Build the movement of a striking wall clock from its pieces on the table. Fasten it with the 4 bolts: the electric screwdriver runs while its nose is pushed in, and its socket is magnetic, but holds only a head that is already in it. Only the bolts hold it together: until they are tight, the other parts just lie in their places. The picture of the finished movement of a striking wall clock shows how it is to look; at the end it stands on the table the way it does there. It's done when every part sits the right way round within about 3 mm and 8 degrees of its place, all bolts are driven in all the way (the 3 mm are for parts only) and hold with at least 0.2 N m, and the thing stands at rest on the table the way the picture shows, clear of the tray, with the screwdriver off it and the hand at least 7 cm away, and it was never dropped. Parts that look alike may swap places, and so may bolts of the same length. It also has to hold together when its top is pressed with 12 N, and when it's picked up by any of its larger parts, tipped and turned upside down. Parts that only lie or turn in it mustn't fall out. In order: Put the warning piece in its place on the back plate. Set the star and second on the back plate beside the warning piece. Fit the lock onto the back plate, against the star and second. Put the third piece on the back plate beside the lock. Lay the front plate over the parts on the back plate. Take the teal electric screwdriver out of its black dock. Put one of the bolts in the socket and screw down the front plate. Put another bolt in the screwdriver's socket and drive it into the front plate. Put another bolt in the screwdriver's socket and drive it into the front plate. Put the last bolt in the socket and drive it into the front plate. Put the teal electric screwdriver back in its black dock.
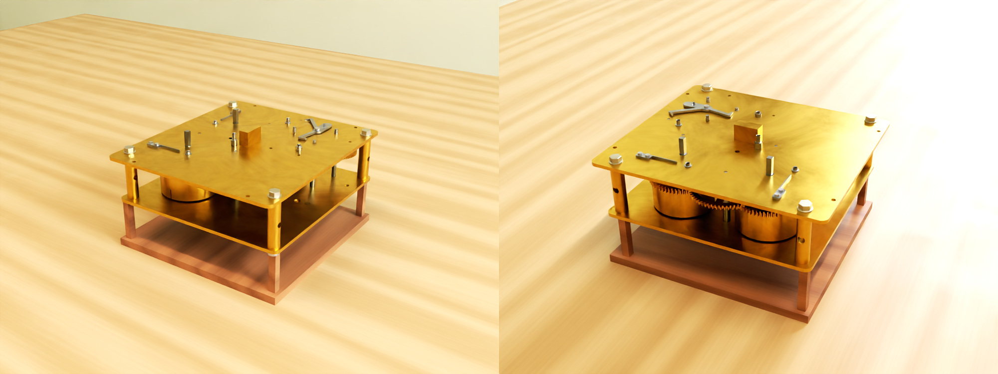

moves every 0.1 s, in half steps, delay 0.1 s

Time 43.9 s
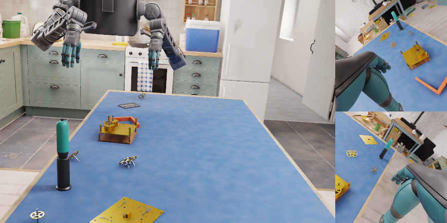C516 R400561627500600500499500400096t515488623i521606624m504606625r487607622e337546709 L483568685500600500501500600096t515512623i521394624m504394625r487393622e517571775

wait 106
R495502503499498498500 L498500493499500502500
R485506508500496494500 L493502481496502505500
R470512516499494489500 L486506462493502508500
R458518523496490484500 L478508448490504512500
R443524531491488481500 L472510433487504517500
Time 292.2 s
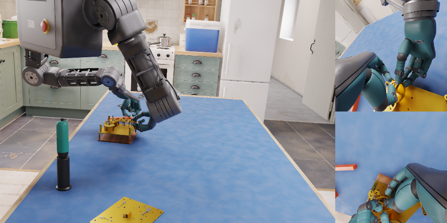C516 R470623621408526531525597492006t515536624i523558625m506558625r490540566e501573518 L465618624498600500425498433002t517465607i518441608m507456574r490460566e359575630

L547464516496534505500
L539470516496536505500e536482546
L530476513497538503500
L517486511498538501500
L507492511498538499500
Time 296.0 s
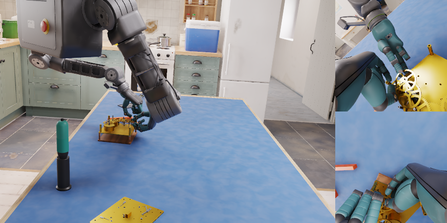C516 R470623621408526531525597492006t515536624i523558625m506558625r490540566e501573518 L466623631500600501404500527002t517465607i518441608m507456574r490460566e356560653

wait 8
L498500499
L496500499
hold
hold
hold
hold
hold
Lt500495500i500505500
hold
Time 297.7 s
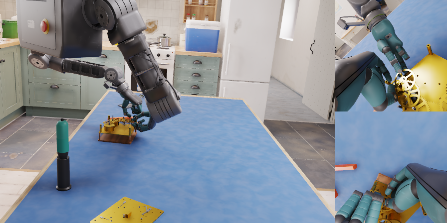C516 R470623621408526531525597492006t515536624i523558625m506558625r490540566e501573518 L466623631500600501404500527002t517465607i518441608m507456574r490460566e355559653

Lt500495500i500505500
Lt500497500i501505500
Lt500497500
Lt500501499i500501499
Lt500499498i500502498m500501499r500500499
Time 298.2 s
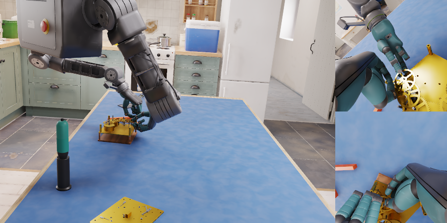C516 R470623621408526531525597492006t515536624i523558625m506558625r490540566e501573518 L466623631500600501404500527000t517460607i519447609m507456574r490460566e355559653

Lt501497497i501503497m500500497r500500497
hold
Lm500500497r500500497
Li500503499m500500497r500500497
Lm500500497
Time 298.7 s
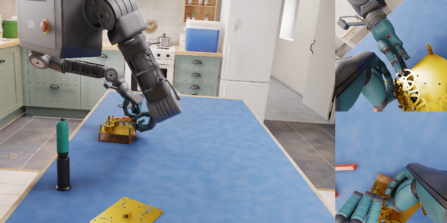C516 R470623621408526531525597492006t515536624i523558625m506558625r490540566e501573518 L466623631500600501404500527000t518460606i520447607m507456571r490460563e355559653

Lm500500497r500500497
Lm500500497r500499497
Lm500500497
L498500499r500499498
Lr500499499
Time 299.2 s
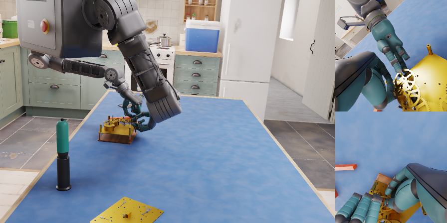C516 R470623621408526531525597492006t515536624i523558625m506558625r490540566e501573518 L466623631500600501404500527000t518460606i519448608m507456565r490459558e355559653

hold
L498500499m500499499
Lt500496498
hold
hold
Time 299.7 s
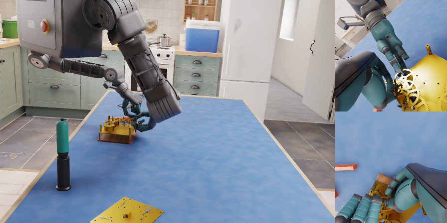C516 R470623621408526531525597492006t515536624i523558625m506558625r490540566e501573518 L465623631500600501404500527000t518460606i519448608m507455564r490458558e355559653

hold
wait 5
Lt500497499i500502499
Lt500499500i500501500
Lt500501500i500499500
L500502500t500503500i500497500
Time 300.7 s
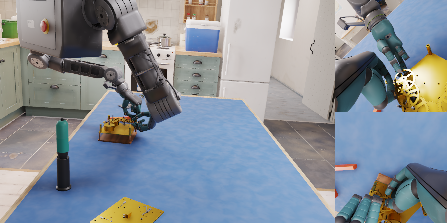C516 R470623621408526531525597492006t515536624i523558625m506558625r490540566e501573518 L465623631500600501404500527000t518460606i519448608m507455564r490458558e355559653

hold
Lt500501500i500497500m500501504r500501503
Lm500501507r500501505
Lm499501507r500501506
Lm499500506r500501505
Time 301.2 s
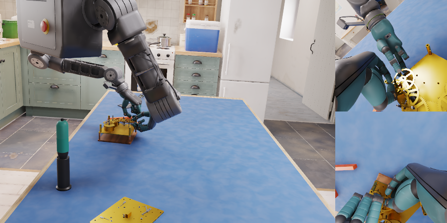C516 R470623621408526531525597492006t515536624i523558625m506558625r490540566e501573518 L465623631500600501404500527000t518462606i519444608m507456569r490459561e355559653

hold
Lt500503500i499497500m500500502r500500502
Lm500500501r500500501
Lr500500501
hold
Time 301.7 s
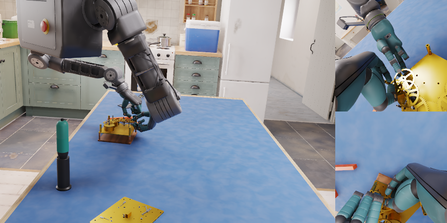C516 R470623621408526531525597492006t515536624i523558625m506558625r490540566e501573518 L465623631500600501404500527001t517465606i518441608m506456574r490460566e355559653

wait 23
R502500499 L500496500
R505500497 L500494500
R509498497 L500488500
R516492494 L500482500
R529482492 L499476502
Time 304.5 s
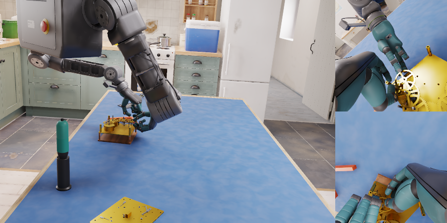C516 R471623621408526531525597492006t515536624i523558625m506558625r490540566e501573517 L465621631500600501404500527001t517465606i518441608m506456574r490460566e355559653

R539474489 L502474501
R544470486 L502476501
R542472485 L500482500
R531476488 L500490500
R519484491 L500496500
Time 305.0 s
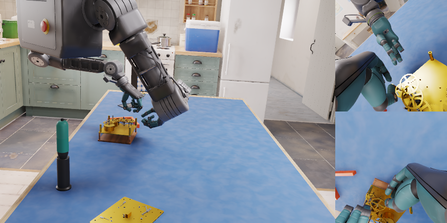C516 R482616617408526531525597492006t515536624i523558625m506558625r490540566e507570514 L465615631500600501404500527001t517465606i518441608m506456574r490460566e354557655

R509492497
hold
hold
hold
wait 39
R501496498 L500498500
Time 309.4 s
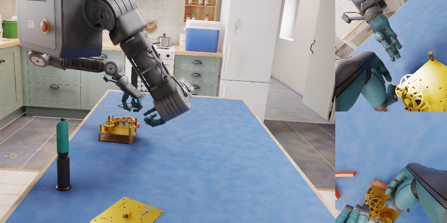C516 R483615617408526531525597492006t515536624i523558625m506558625r490540566e507569514 L465615631500600501404500527001t517465606i518441608m506456574r490460566e355557655

R501488498 L500494500
R504476499502498499500 L502486501
R515464500506496495500 L502476501
R525456499511494491500 L505468504501498498500
R538452499517490486500 L512462508499494496500
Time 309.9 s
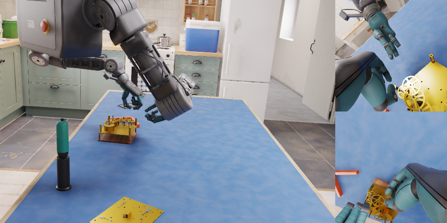C516 R485609616408527530527596495006t515536624i523558625m506558625r490540566e509568513 L466611631500600501404500526001t517465606i518441608m506456574r490460566e355557656

R546452499522488483500 L518462510498492493500
R554456500522486482500 L523464513498490491500
R557462498525486480500 L525468520499488489500
R559464499525486478500 L526468524499486489500
R559466499525484478500 L526470526499484489500
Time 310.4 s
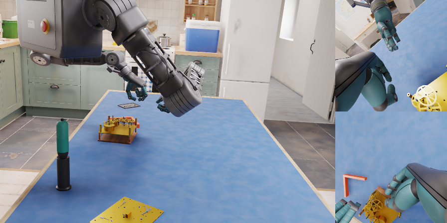C516 R498598616411537526542589518006t515536624i523558625m506558625r490540566e515563509 L471602635507600500402507518001t517465606i518441608m506456574r490460566e355556656

R556466500523484478500 L526470526499484489500
R554470500524486476500 L523472528497484491500
R551472498524486476500 L521472527497486491500
R549472496524486476500 L519474529497486489500
R547472495522486475500 L516474530499484489500
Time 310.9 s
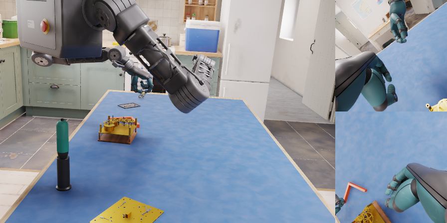C516 R513590616417550523555572543006t515536624i523558625m506558625r490540566e520559505 L478594642516599499401516504001t517465606i518441608m506456574r490460566e357557656

R547474495522488475500 L512476531498484491500
R545474497523488473500 L511476533497484491500
R543476494521488473500 L509476534497484491500
R543478494519490472500 L505478533496484493500
R541478496519490472500 L505478533498484493500
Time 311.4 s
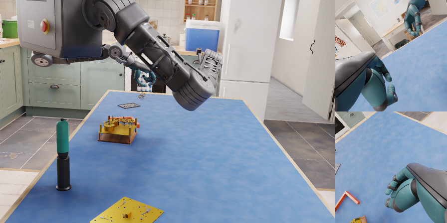C516 R526584614428564525563547561006t515536624i523558625m506558625r490540566e522555499 L481588651525597500404525489001t517465606i518441608m506456574r490460566e356557655

R537478494519490470500 L504480535498482493500
R533480493519492470500 L502480534496482493500
R531482493518492468500 L500482535496484493500
R529482494516494467500 L497484537498484493500
R525484493514496467500e502484471 L495484538498482493500
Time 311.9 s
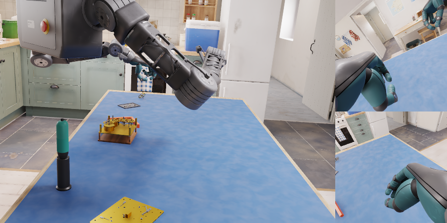C516 R536579613446578532567517572006t515536624i523558625m506558625r490540566e523552493 L482582660531595501408530473001t517465606i518441608m506456574r490460566e355558654

R521486492512496466500 L491484537496482493500
R520488489510496465500 L489486536496484493500
R517490491510498467500 L489488538498484493500
R513490491508500465500 L487490536497482495500
R509494490506502464500 L485490535495482494500
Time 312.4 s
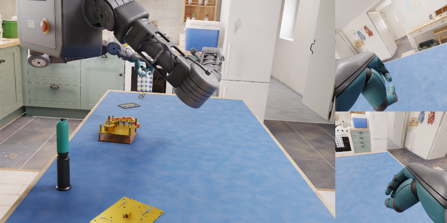C516 R542576611470587539566489575006t515536624i523558625m506558625r490540566e523549486 L479579670537593503416535459001t517465606i518441608m506456574r490460566e352558653

R507496490505502464500 L483490537495484494500e486496498
R505500491502502465500 L483492537497484495500
R504502493499504468500 L486492533497484495500
R504502495499504475500 L488496526497488497500
R503502497499502483500 L490498518499492498500
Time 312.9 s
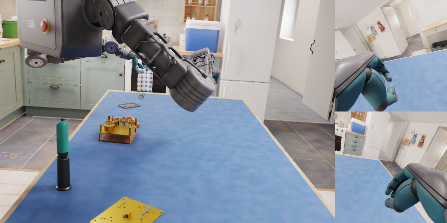C516 R545576609501591542560466573006t515536624i523558625m506558625r490540566e519551481 L475576679541591505425536445001t517465606i518441608m506456574r490460566e349558651

R501502498499502489500 L492498512501494498500
R501502498
hold
hold
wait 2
B501501502
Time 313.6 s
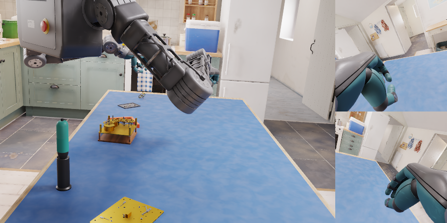C516 R546576609506591541559463572006t515536624i523558625m506558625r490540566e518552481 L474576681541591506427537443001t517465606i518441608m506456574r490460566e348559651

B505504508
B510510519
L501498504 B517517532
B524523543
B531528553
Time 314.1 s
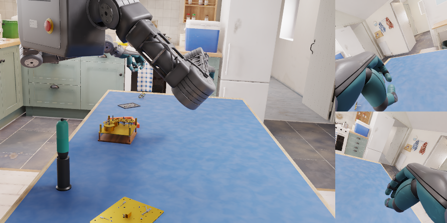C516 R541576624503591542554464576006t515536624i523558625m506558625r490540566e522552492 L465576692541591509431537438001t517465606i518441608m506456574r490460566e343559653

B538531561
B544534568
B549535574
B554533578
B557531581
